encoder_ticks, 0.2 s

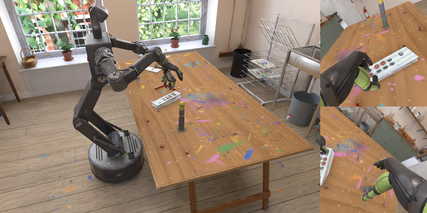R joints 53 82 -37 118 -107 75 -146, 445 -374 321, 0 0 -100, 100 0 0, 96, tips 15 -12 123, 21 106 124, 4 106 125, -13 107 122, -28 104 102. L joints 68 11 -90 66 94 -43 -15, 500 -90 86, -20 -11 -97, -43 90 -2, 22, tips 16 -21 106, 17 -72 108, 6 -44 74, -10 -40 66, -22 -39 60. Torso joints 457. Base. Camera 58 -1650 980, 19 81 -55, 97 -25 -3
2646,2983,1630,3394,829,2905,387,96,15,-12,123,21,106,124,4,106,125,-13,107,122,-28,104,102,2825,2175,1029,2802,3120,1557,1879,22,16,-21,106,17,-72,108,6,-44,74,-10,-40,66,-22,-39,60,457,0,0,2048

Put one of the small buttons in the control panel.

2642,2991,1630,3394,834,2897,385,96,15,-12,123,21,106,124,4,106,125,-13,107,122,-28,104,102,2827,2174,1027,2805,3116,1559,1886,21,16,-21,106,16,-72,108,6,-44,73,-10,-40,66,-22,-39,60,457,-4,-13,2009
